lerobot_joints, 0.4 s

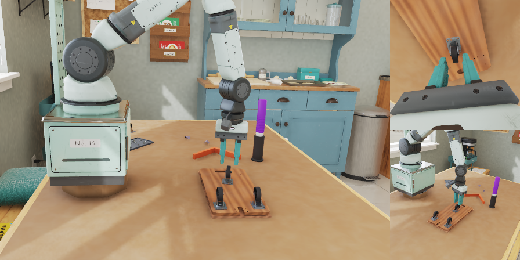R joints 6 46 9 119 -24 17 -51, 408 -18 83, 0 0 -100, -97 26 0, 32. Camera 144 -1026 453, 14 95 -26, 99 -14 4
{"j1.pos": 6.0, "j2.pos": 46.1, "j3.pos": 9.4, "j4.pos": 119.1, "j5.pos": -24.3, "j6.pos": 16.7, "j7.pos": -51.1, "grip.pos": 34}

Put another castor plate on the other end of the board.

{"j1.pos": 4.7, "j2.pos": 49.0, "j3.pos": 7.9, "j4.pos": 118.2, "j5.pos": -25.0, "j6.pos": 14.4, "j7.pos": -50.3, "grip.pos": 34}
